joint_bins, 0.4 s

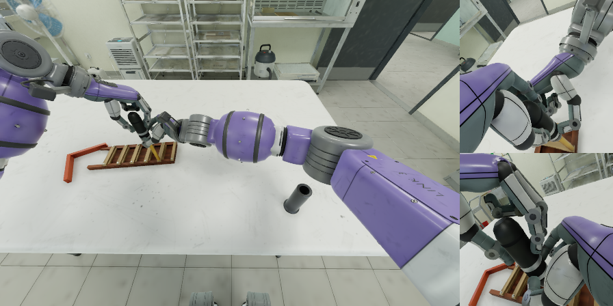R joints 100 6 -88 81 36 -22 108, 529 270 901, -20 86 -48, 97 23 1, 14, tips 17 26 107, 17 66 108, 7 45 63, -10 43 56. L joints 75 51 -18 98 82 -89 -21, 531 262 950, -2 -6 -100, -65 76 -3, 22, tips 15 -24 125, 24 -62 125, 6 -61 125, -10 -43 56. Torso joints 362. Base. Head 0 50. Camera 183 0 1237, 64 0 -77, 0 -100 0

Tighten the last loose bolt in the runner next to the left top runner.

127 127 128 126 128 130 127 0 128 128 128 128 128 128 128 128 128 128 128 128 126 128 128 128 128 129 127 18 128 128 128 128 128 128 128 128 128 128 128 128 128 128 128 128 128 128
